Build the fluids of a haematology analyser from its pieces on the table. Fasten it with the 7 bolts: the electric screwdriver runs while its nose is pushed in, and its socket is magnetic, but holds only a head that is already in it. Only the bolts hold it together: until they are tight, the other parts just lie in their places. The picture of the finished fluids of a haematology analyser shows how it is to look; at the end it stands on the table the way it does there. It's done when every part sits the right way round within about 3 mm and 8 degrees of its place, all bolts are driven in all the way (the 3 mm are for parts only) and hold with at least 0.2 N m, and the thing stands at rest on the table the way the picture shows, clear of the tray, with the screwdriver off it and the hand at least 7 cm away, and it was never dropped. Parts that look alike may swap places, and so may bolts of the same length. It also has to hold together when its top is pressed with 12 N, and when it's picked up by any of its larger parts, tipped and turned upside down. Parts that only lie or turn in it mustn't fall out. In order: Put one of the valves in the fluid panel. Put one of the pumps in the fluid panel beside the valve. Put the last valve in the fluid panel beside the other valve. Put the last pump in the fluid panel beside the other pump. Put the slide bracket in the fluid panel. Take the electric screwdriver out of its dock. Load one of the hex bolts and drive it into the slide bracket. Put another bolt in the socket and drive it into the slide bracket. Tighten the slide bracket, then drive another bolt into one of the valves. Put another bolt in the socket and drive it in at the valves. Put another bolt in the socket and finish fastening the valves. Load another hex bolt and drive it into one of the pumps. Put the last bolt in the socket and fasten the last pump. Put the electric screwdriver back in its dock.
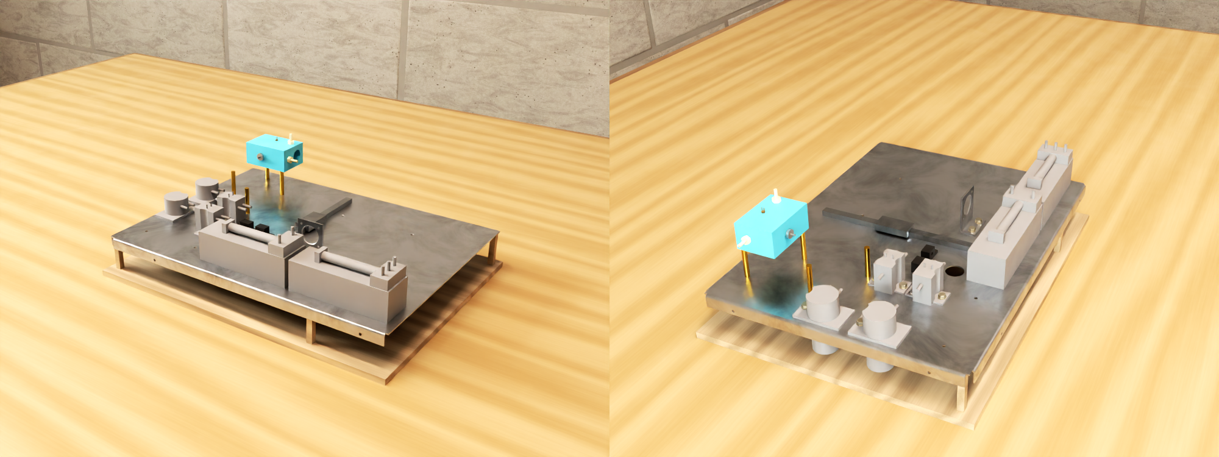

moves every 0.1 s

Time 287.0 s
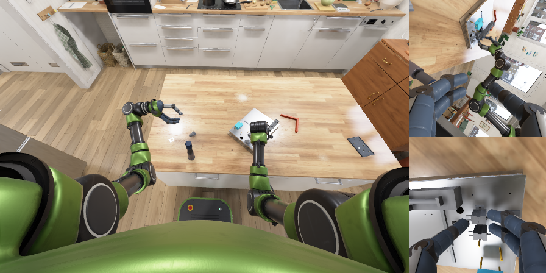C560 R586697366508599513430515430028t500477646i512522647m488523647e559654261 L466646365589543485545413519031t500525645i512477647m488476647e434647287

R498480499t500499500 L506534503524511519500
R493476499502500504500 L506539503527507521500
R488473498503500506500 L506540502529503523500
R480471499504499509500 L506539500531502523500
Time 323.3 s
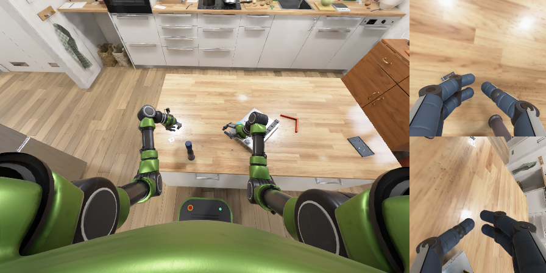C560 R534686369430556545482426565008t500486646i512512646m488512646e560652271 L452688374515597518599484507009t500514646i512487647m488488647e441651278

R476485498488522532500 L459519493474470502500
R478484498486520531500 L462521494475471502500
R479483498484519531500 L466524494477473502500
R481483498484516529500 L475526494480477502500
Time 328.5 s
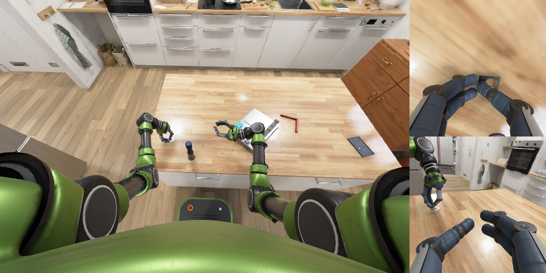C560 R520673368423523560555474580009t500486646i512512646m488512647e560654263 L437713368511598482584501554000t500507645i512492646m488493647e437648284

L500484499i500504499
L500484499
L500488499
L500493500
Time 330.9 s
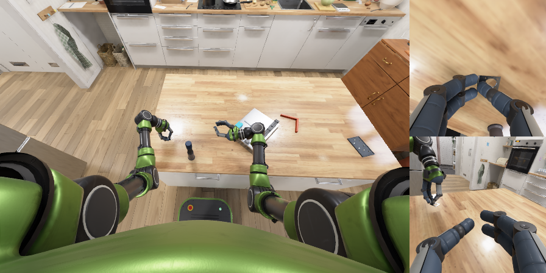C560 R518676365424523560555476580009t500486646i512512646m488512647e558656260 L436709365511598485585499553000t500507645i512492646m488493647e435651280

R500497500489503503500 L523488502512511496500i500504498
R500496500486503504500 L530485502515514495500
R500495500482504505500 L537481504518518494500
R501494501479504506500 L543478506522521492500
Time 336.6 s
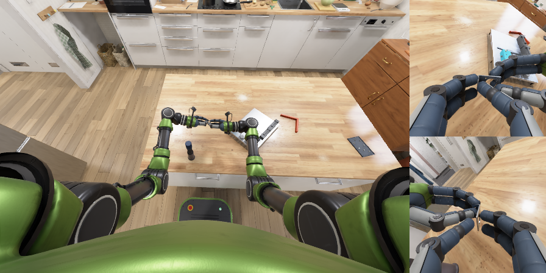C560 R511675375423541548563545563008t500487646i512512646m488512647e559651274 L501676380569558543566474430000t500507645i512492646m488493647e448650281

Rt500505500
Rt500505500i500495500m500495500
Rt500505500i500495500m500495500
Rt500503498i500498499m500498499
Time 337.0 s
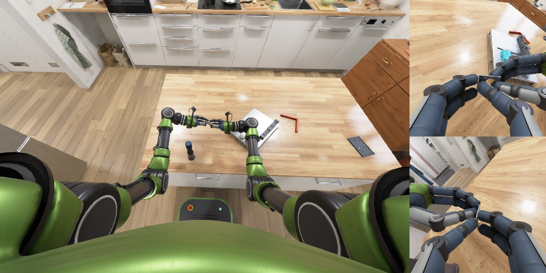C560 R511675375423541548563545563000t500491646i512508647m488508647e559651274 L501676380569558543566474430000t500507645i512492646m488493647e448650281

Rt500506497i500496498m500496498
Rt500506496i500496497m500496497
Rt500507497i500494498m500495498
Ri500494498
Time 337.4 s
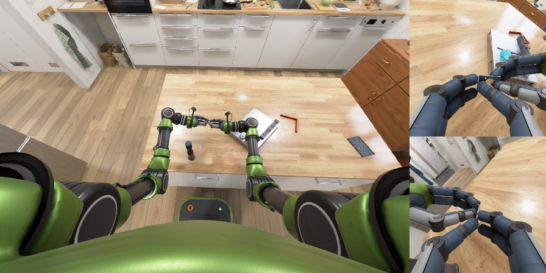C560 R511675375423541548563545563000t500492645i512508647m488507646e559651274 L501676380569558543566473430000t500507645i512492646m488493647e448650281

hold
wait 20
Ri500494497
Rt500506498
hold
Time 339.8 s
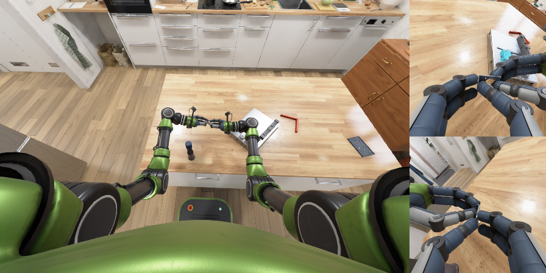C560 R511675375423541548563545563000t500492645i512507646m488507646e559651274 L501676380569558543566473430000t500507645i512493646m488493647e448650281

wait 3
Lt500498499i500502499m500502499
Lt500501500i500499500m500499500
L499498498t500502500i500498500m500498500
L497496497t500503500i500497500m500497500
L493493495t500504500i500496500m500496500
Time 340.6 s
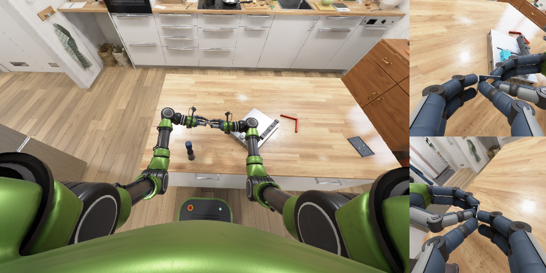C560 R511675375423541548563545563000t500492646i512507646m488507647e559651274 L501675379569558543566473430001t500510646i512491646m488491647e448650281

Rm500495498 L490491493i500498500m500497500
R504500499502500498500i500495498 L488489491
R511501500505499493500 L487488491
R521502501509498487500 L486487491
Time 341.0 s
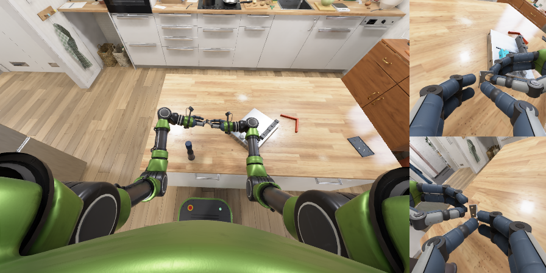C560 R513675375424542549564542564000t500493645i512507646m488507647e559651273 L497672377569558543566474430007t500513646i512489646m488488647e447651279

R529502503513497481500 L485486492500499501500t500501500i500499500m500499500
R537503504516496475500 L483487494499497502500t500509500i500491500m500491500
R542503506518494471500 L480487497498495503500t500516500i500483500m500484500
R547502506518491468500 L480488500497494503500
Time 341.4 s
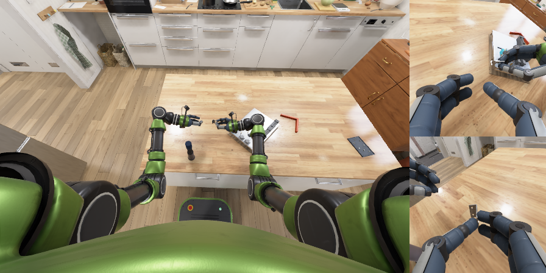C560 R524677377434552554568512572000t500493645i512507646m488507647e561651274 L491668375566560545569474432020t500520646i512482646m488482647e445651276

R550502507518489467500 L481489502496494503500
R551502507518489466500 L483491503497494503500
R551503506519490466500 L484491503497494503500
R550502506519490466500 L488493502498495502500
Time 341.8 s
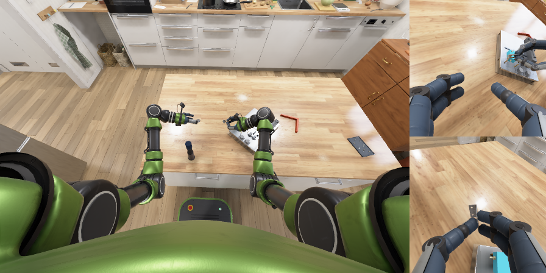C560 R542678380450563560555470578000t500493645i512507646m488507647e563650276 L485665376561564547575474439039t500529646i512472646m488473647e444651276

R549502506518489466500
R548502506516486466500 L497498500
R547502506513484466500
R547502506508482466500
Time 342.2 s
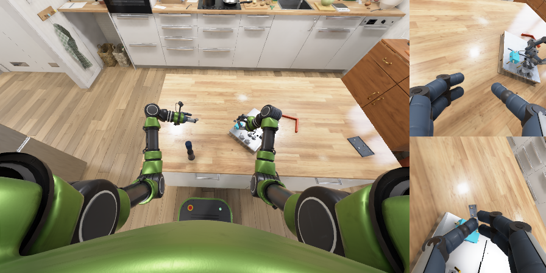C560 R560679382466567566524438575000t500493645i512507646m488507647e564650276 L483664377559565547576474441039t500529646i512472646m488472647e444651277

R546502506504481465500
R546503507500480466500
R545504507496479466500
R546504508491479468500
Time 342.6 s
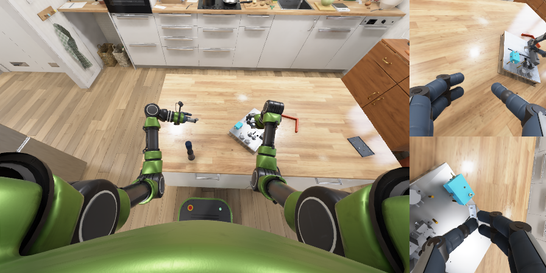C560 R576681385479576561480436574000t500493645i512507646m488507647e565647282 L483664377559565547576474441039t500529646i512472646m488472647e444651277

R545505508485480469500
R544507508480482472500
R542509508476485474500
R538512507475488478500
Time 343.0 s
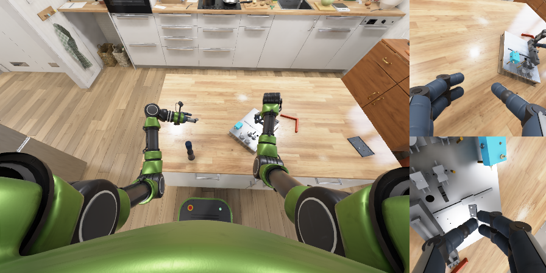C560 R592683387496591540445464576000t500493645i512507646m488507647e567640294 L483664377559565547576474441039t500529646i512472646m488472647e444651277

R532514506477491480500
R524517503482492484500
R515520501488494488500
R508520499493496492500m500494497
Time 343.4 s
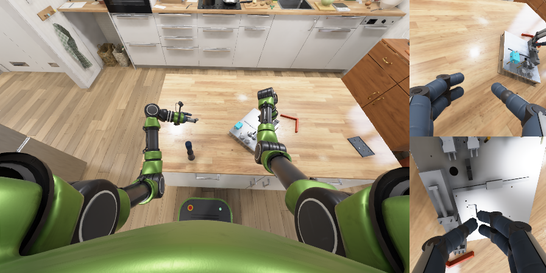C560 R602689388512598518433494574000t500493645i512507646m488507647e568631306 L483664377559565547576474441039t500529646i512472646m488472647e444651276

R504518498
R502515498
R501515497m500495498
R501511498
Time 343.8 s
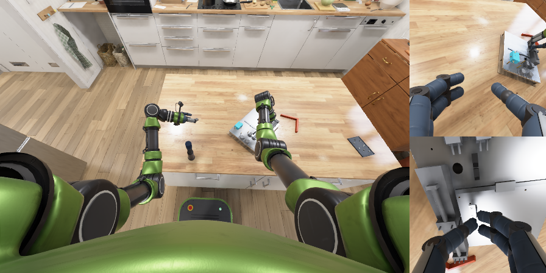C560 R604696388515598516432499573000t500493645i512507646m488507646e568630307 L483664377559565547576474441039t500529646i512472646m488472647e444651276

hold
hold
hold
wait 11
Rt500506497
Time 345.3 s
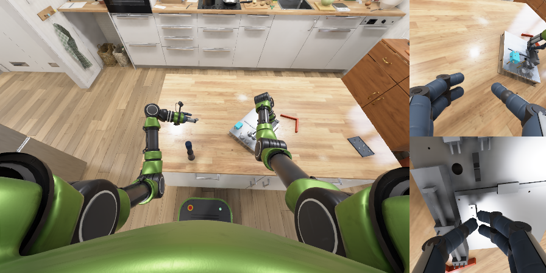C560 R604697388515598516432499573000t500493645i512507646m488507646e568629307 L483664377559565547576474441039t500529646i512472646m488472647e444651276

hold
hold
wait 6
R500500498501499500500
R500500498502498500500
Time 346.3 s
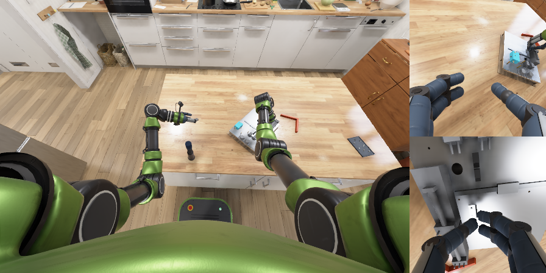C560 R604697388515598516432498573000t500493645i512507646m488507646e568630307 L483664377559565547576474441039t500529646i512472646m488472647e444651276

R500501497502497499500
R500501498
R499501499
R499501499500500500500
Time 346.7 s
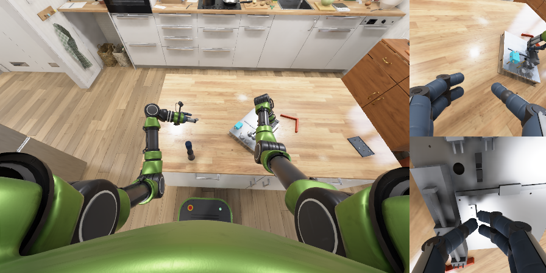C560 R604698388515597518430498571000t500493645i512507646m488507646e568631305 L483664377559565547576474441039t500529646i512472646m488472647e444651276

R499501499
R500502499
hold
hold
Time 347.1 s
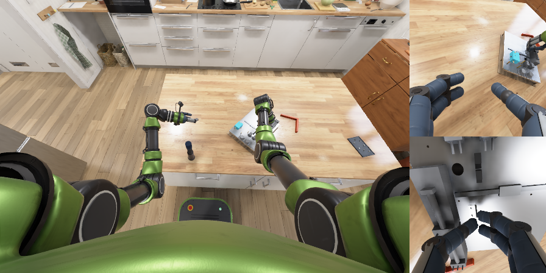C560 R604699388515597518430498571000t500493645i512507646m488507646e568631306 L483664377559565547576474441039t500529646i512472646m488472647e444651276

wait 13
Rm500494498
hold
hold
hold
Rt500504499i500496499m500496498
Rt500501500i500499500m500499500
Rt500499500i500501500m500501500
Rt500498500i500502500m500502500
hold
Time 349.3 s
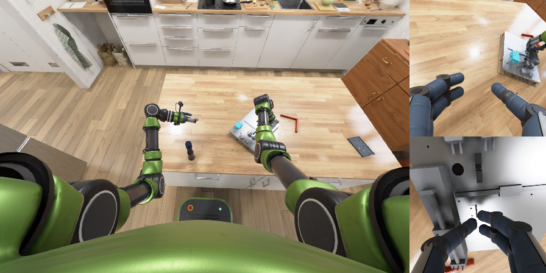C560 R604699388515597518430498571000t500491645i512508646m488508647e568631306 L483664377559565547576474441039t500529646i512472646m488472647e444651277

hold
Rm500501500
R499498499497500497500t500499500
R499498499495500494500t500497500i500503500m500503500
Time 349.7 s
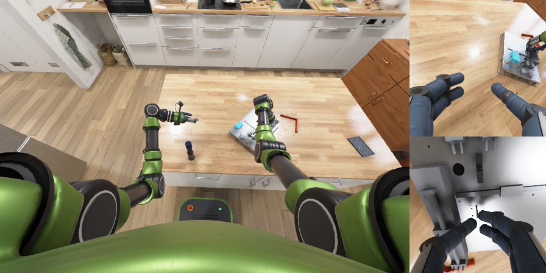C560 R604699388517597516430500571002t500490645i512509646m488509647e568631306 L483664377559565547576474441039t500529646i512472646m488472647e444651276

R498498500493500492500
R498498500492500492500
R499498500493500493500
R499498499494500495500t500499500
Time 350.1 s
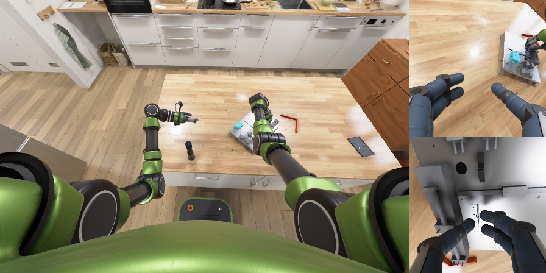C560 R604699388526596508431513571007t500487645i512512646m488512646e566625312 L483664377559565547576474441039t500529646i512472646m488472647e444651276

hold
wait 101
Rt500497500i500503500m500503500
hold
hold
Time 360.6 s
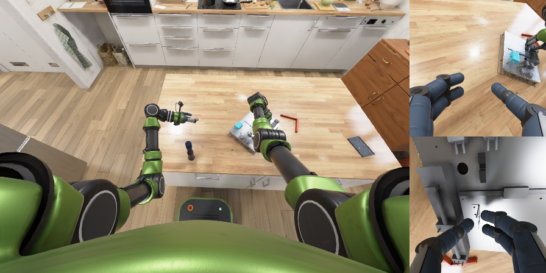C560 R604699388527596506431515571012t500484646i512514646m488514646e566622315 L483664377559565547576474441039t500529646i512472646m488472647e444651276

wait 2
R500497498
R500495498
R500492498
R500489499
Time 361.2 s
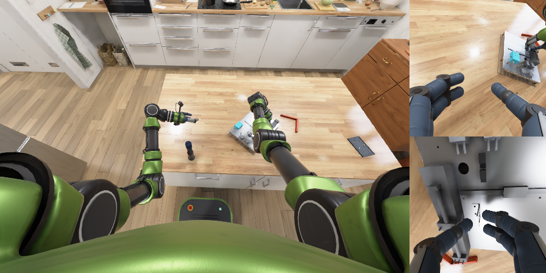C560 R604698388527596506431515571013t500484646i512515647m488515647e566623314 L483664377559565547576474441039t500529646i512472646m488472647e444651276

R500488499
R500487499 L499499498500499501500t500503500i500497500m500497500
R500487498 L497498494497496502500t500511500i500489500m500489500
R500487498 L494497488493492503500t500511500m500489500
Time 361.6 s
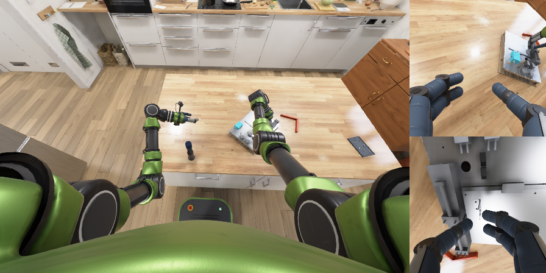C560 R604694388527596506431515571013t500484646i512515647m488515647e566624313 L483663376558566548577474442045t500532646i512469646m488470647e444651276

R499487498 L487496483489487504500
R500486498 L479494479485483505500
R502485497500501500500 L470492475482479507500
R506484496500502499500 L464490472479475509500
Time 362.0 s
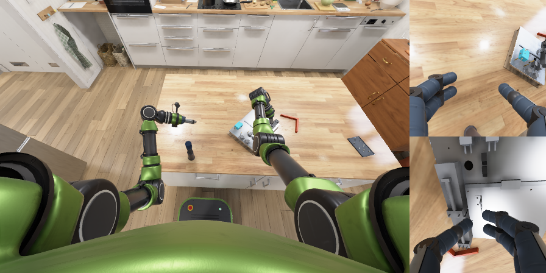C560 R604689388527596506431515571013t500484646i512515647m488515647e565626312 L476662370545577546588472462061t500540646i512461646m488462647e444653270

R515486492500504499500 L465488469477473510500
R523489488500505500500 L470488466475472510500
R531492485500506500500 L483489462475471510500
R536496483500507500500 L496490458475471510500
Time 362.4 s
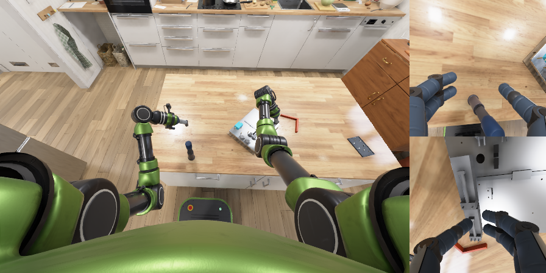C560 R609688381528596504435516574013t500484646i512515647m488515647e567629307 L463661355521592532597477500061t500540646i512461646m488461647e442657262

R536498483500507500500 L513493454476472509500
R534500484500507500500 L527496453478474509500
R530500486500506500500 L536505456480477508500
R526500488500505500500 L538515463483480507500
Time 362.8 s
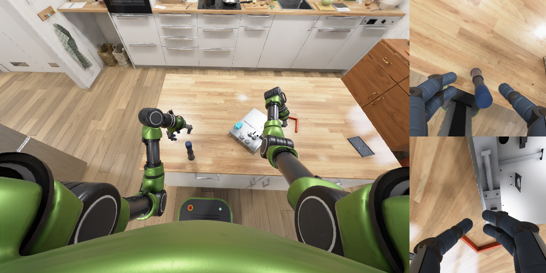C560 R622685379528596502441515579013t500484646i512515647m488515647e574627309 L471658343504599510593493535062t500540646i512461646m488461647e447655261

R521500489500504500500 L528531476489487504500
R518499491500504500500 L515545487
R516498491500504499500 L504549495
R515498492500504499500 L500546498
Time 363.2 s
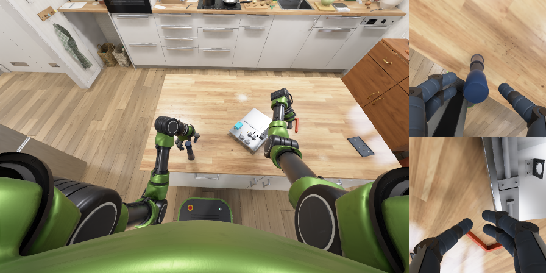C560 R629685376528596500445515582013t500484646i512515647m488515647e577626308 L478671337499600500589501546062t500540646i512461646m488461647e447656253

R511498493 L499538498
L500531499
L500520499
hold
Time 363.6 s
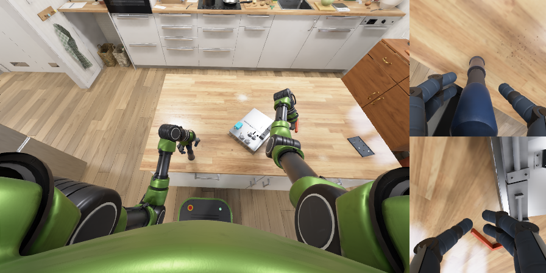C560 R633685375528596500447516583013t500484646i512515647m488515647e579626308 L479683337499600500589501546062t500540646i512461646m488461647e446656248

R499499499
hold
hold
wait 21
L499501499
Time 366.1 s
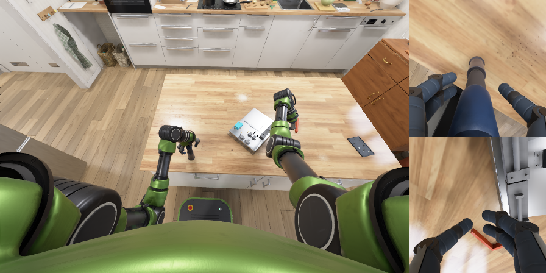C560 R632685375528596500447516583013t500484646i512515647m488515647e579626308 L479683337500600500589500546062t500540646i512461646m488461647e446656248

L499505499
L499509499499499500500
L499510499
L499509500
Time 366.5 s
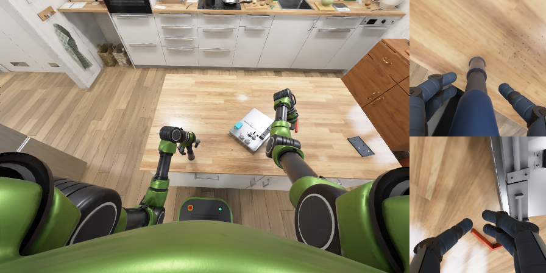C560 R632685375528596500447516583013t500484646i512515647m488515647e579626308 L479686337499600499589501547062t500540646i512461646m488461647e446656248

L499508500
L499506499
L500504499
L500503499
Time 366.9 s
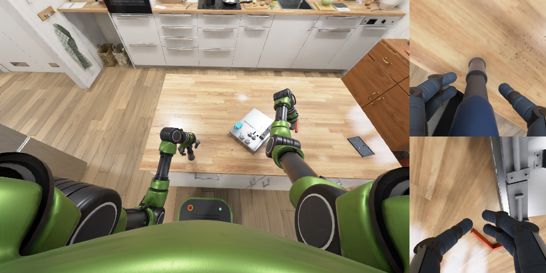C560 R632685375528596500447516583013t500484646i512515647m488515647e579626308 L479688337499600499588501547062t500540646i512461646m488461647e446656247

hold
hold
Lt500497500i500502500m500503500
Lt500489500i500511500m500511500
Lt500488500i500512500m500512500
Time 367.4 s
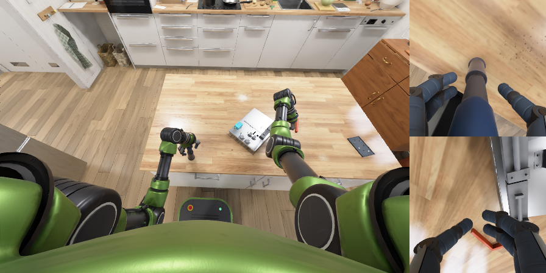C560 R632685375528596500447516583013t500484646i512515647m488515647e579626308 L479689337499600499588501547056t500537646i512463646m488464647e446656247

Lt500488500i500512500m500512500
Lt500487500i500512500m500512500
Lt500487500i500512500m500512500
Lt500492500i500512500m500511500
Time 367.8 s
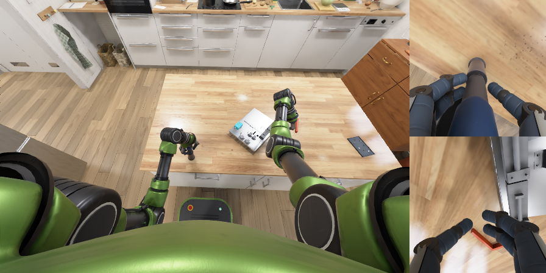C560 R632685375528596500447516583013t500484646i512515647m488515647e579626308 L479689337499600499588501547026t500521646i512478647m488478647e446656247

Lt500494500i500505500m500501500
Lt500495498i500502499m500504498
Lt500483493i500510496m500513495
Lt500474487i500518493m500521492
Lt500473486i500520492m500523491
Lt500472485i500521491m500524490
L499497499i500521491
L499495499m500525490
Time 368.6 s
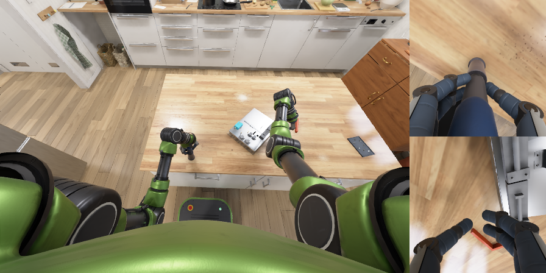C560 R632685375528596500447516583013t500484646i512515647m488515647e579626308 L479689337499600499588501547019t500517645i512482646m488480647e446656247

L499491499t500472485i500521491
L499487499
L499483499
L499482499
